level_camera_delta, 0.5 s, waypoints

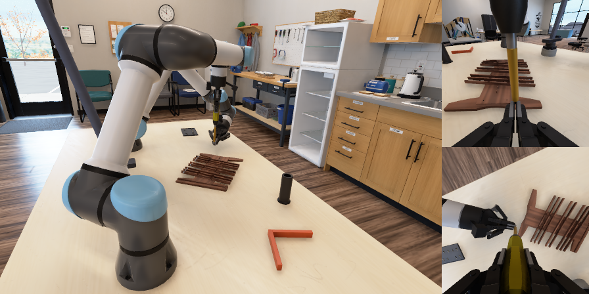R -13 267 1198, -4 100 1, 1 1 -100, 29. L -13 456 1223, -29 37 -88, -95 0 31, 2. Camera 521, 1 37 93, 100 -3 0

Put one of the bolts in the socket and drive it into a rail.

R500495491500500500490 L503494512500499500512
